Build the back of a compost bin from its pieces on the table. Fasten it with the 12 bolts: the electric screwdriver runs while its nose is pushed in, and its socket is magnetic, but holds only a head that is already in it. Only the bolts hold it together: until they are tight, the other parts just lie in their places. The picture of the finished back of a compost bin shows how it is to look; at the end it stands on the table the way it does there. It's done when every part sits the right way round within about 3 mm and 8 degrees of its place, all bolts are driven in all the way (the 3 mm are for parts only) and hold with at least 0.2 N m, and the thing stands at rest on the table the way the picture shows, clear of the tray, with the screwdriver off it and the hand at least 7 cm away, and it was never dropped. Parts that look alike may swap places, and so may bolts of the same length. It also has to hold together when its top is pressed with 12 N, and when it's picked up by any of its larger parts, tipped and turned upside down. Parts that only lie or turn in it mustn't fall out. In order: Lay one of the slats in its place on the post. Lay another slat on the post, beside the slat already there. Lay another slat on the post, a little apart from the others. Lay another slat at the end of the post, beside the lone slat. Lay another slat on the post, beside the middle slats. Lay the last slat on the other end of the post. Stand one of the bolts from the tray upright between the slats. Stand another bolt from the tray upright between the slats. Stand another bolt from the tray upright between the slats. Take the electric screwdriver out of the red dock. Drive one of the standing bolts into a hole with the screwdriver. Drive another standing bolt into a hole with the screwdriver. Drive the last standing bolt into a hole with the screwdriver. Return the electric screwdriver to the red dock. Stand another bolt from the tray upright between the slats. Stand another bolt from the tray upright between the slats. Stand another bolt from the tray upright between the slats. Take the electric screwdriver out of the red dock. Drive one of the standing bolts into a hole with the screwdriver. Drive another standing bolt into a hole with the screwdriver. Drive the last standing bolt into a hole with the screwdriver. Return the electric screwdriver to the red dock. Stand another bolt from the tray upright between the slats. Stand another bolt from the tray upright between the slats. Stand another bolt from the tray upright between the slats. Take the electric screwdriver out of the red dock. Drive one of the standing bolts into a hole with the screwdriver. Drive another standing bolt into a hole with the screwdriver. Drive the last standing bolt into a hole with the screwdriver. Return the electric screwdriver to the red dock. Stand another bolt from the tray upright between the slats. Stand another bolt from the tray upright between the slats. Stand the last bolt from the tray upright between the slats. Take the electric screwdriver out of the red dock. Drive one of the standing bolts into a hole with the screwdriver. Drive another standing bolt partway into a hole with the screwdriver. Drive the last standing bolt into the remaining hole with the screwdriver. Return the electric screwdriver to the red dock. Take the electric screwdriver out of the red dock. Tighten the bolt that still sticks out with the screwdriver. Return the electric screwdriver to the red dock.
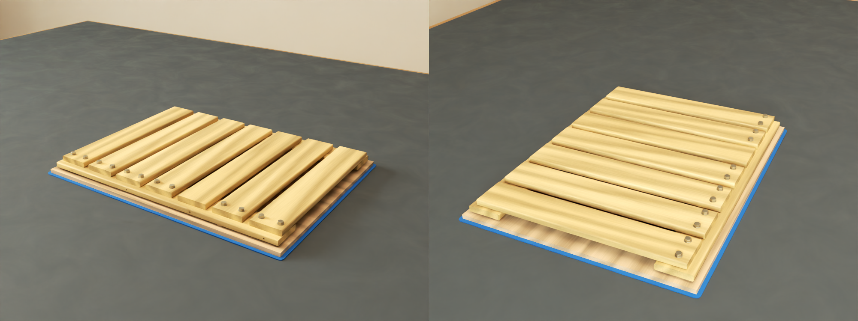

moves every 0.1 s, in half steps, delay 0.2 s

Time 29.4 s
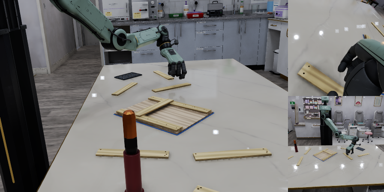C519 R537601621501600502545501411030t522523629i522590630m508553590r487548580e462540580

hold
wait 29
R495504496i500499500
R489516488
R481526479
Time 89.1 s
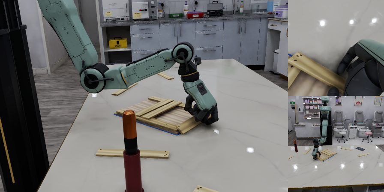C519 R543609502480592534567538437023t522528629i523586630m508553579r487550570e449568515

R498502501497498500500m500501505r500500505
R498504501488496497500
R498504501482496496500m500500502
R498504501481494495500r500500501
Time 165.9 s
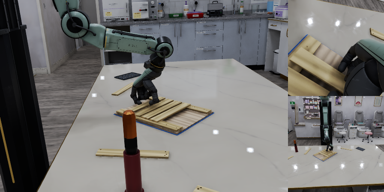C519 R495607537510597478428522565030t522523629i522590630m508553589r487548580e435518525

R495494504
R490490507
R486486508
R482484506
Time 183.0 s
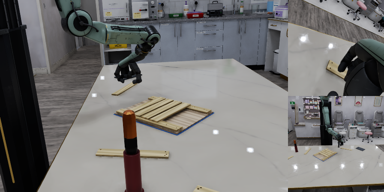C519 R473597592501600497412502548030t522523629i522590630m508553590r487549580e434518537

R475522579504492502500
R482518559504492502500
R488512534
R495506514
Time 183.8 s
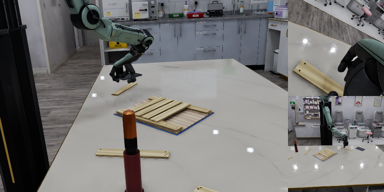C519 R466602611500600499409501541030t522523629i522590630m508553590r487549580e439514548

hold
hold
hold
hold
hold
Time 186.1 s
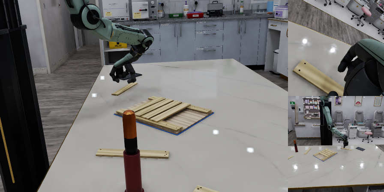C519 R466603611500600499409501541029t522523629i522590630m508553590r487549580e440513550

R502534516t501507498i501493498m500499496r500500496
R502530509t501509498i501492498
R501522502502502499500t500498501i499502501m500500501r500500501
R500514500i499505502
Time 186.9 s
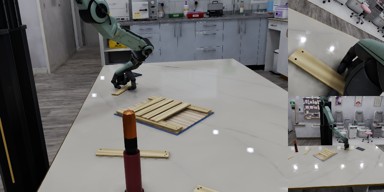C519 R466613615500600499410500543026t522525629i522586629m508553589r487548579e447508557

hold
Rt500499500
hold
Rt500501500i500501501
Rt500503499i500498500m500500499r500500499
Rt501506499i501495500m500500496r500500496
R499502498t501507499i501494499
R499502498499500498500i501494499m500500496r500500496
Rt500504500m500500496r500500497
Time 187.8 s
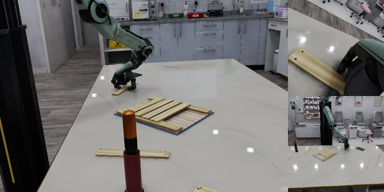C519 R466613615500600499410500543021t522528628i523585629m508553587r487549577e446509557

Rm500500496r500500497
Rt500504499i500496500m500500496r500500497
Rt500505499i500495500m500500496r500501497
Rr500501497
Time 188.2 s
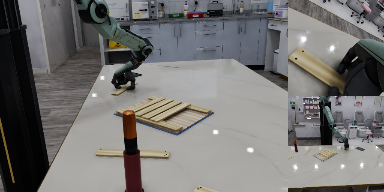C519 R466613615501600499410501543017t523531628i523582629m508553582r487549573e446509557

Rt500506498i501494499m500500497r500501497
Rm500501497
Rr500501498
Rr500502499
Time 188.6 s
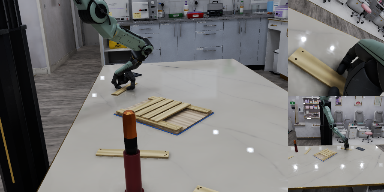C519 R466613615501600499410501543017t522531628i523581630m508553578r487550569e446509557

hold
hold
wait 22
R500496500
R500486500
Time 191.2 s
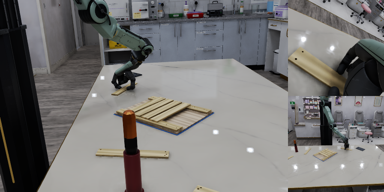C519 R466613615500600499410501543018t522531628i523581630m508554576r487552568e446509557

R501476502
R502472499500504500500
R500472497501510502500t501506498
R503474498501520502500
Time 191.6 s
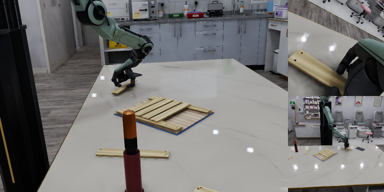C519 R467608615501600499410501544017t522531628i523582630m508554576r487552568e443511553

R506478498500528503500
R507482500500532503500
R507484500501534502500
R506482498501536502500
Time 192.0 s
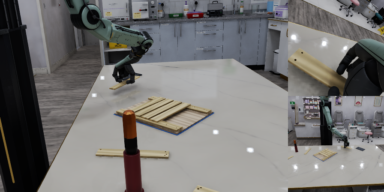C519 R467603615499600499421500561017t523531628i523581630m508554576r487552568e438514547

R506482498501536502500
R506484498501534502500
R508486497501536502500
R509488496501536502500
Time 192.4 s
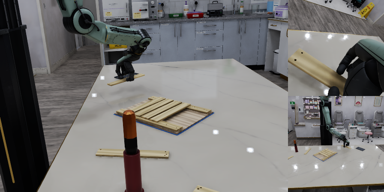C519 R468599615497600500440498580017t523531628i523581630m508554576r487552568e432517539

R509490496503534500500
R510490493503534500500
R510492490501536502500
R513494490502536499500
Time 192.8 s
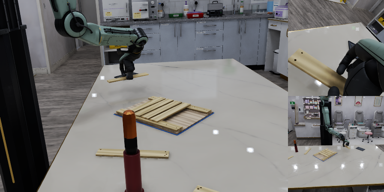C519 R470597614496600502464497593017t523531628i523581630m508554576r487552568e425519533

R516496488502536499500
R516498485503536500500
R516498485503534500500
R516500485502534499500
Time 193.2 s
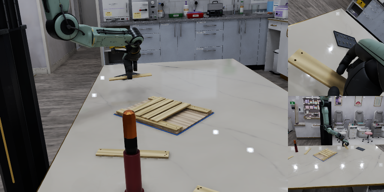C519 R473596612496600505492495600017t523531628i523581630m508554576r487552568e418520527

R515500483502536499500
R515500483502536499500
R516500485502536499500
R516500485502536499500
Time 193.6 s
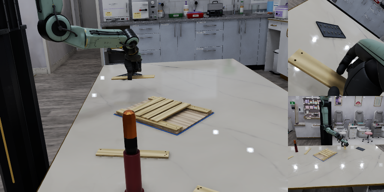C519 R477595608498600507520494598017t523531628i523581630m508554576r487552568e412521522

R515500483502534499500
R514500482502534499500
R514500479502536499500
R515500476502536499500
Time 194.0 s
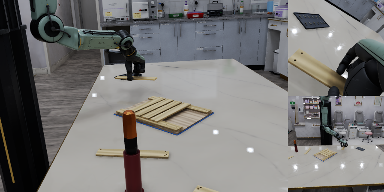C519 R481595605499600509545493589017t523531628i523581630m508554576r487552568e408520518

R516500475502536499500
R514502472502536499500
R513502470502536499500
R511500469500536497500
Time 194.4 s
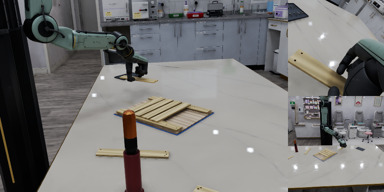C519 R484596600502599510568491572017t523531628i523581630m508554576r487552568e403520514

R510502467499536498500
R512500466500534497500
R512500466500534497500
R512500466500536497500
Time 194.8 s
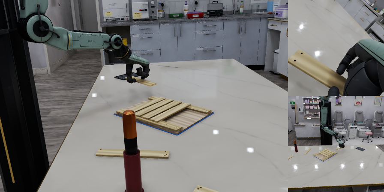C519 R487596593506599510585490551017t523531628i523581630m508554576r487552568e400519511

R512500466499536498500
R511502464499536498500
R509504466499536498500
R508506464499536498500
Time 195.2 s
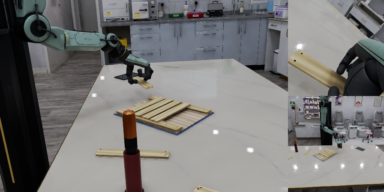C519 R490595585509599509596489526017t523531628i523581630m508554576r487552568e399519508

R507506462499536498500
R505504464499538498500
R502504463500536497500
R500506460500536497500
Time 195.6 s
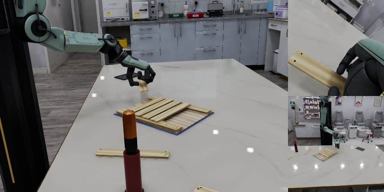C519 R492596578513599507599487498017t523531628i523581630m508554576r487552568e400519508

R499508458499536498500
R497506460499536498500
R496508458499536498500
R496508458497536500500
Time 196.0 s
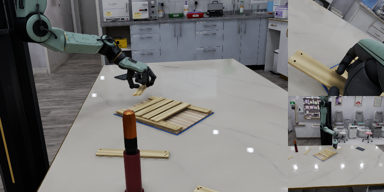C519 R492598568516599504595486471017t523531628i523581630m508554576r487552568e401519508

R494508459497536500500i501494497
R495510461499536498500
R496510465499534498500
R497510470499528498500i501494498
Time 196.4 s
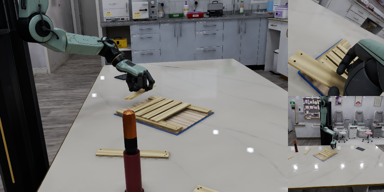C519 R491600559518598499583485446017t523531629i523581630m508554576r487552568e402519509

R496512478498520501500t500506498
R496518488498510501500
R499516496500504500500
R500508500
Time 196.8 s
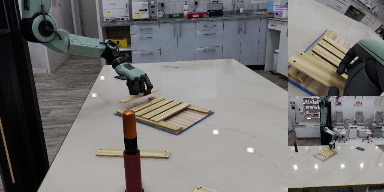C519 R490603554518598496573484434017t523531629i523581630m508554576r487552568e404520511

hold
hold
hold
hold
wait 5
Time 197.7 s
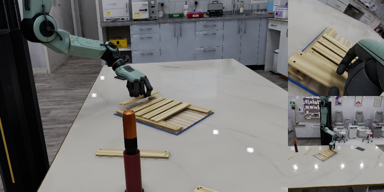C519 R490604554518598496573484433017t523531629i523581630m508554576r487552568e404520512

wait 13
R496504495499500498500
R493508490498500497500
R490510487498500494500
R492510489
R495510494500500497500
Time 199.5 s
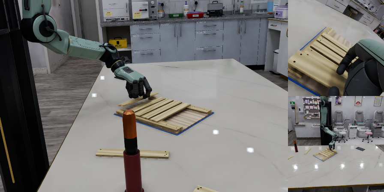C519 R489605552520598494572481433017t523531629i523581630m508554576r487552568e404520511

R499508498
hold
R500502500
hold
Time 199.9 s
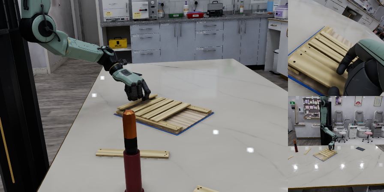C519 R488607551521598495572481433017t523531629i523581630m508554576r487552568e403520510

R502500499
hold
hold
hold
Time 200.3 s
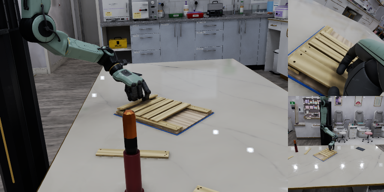C519 R489607551521598495572481433017t523531629i523581630m508554576r487552568e403520511

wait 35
R498498501
hold
hold
hold
hold
hold
hold
hold
hold
hold
hold
hold
hold
hold
hold
hold
hold
hold
hold
hold
hold
hold
hold
hold
hold
hold
hold
hold
hold
hold
hold
hold
hold
hold
hold
R500502500
R500506500
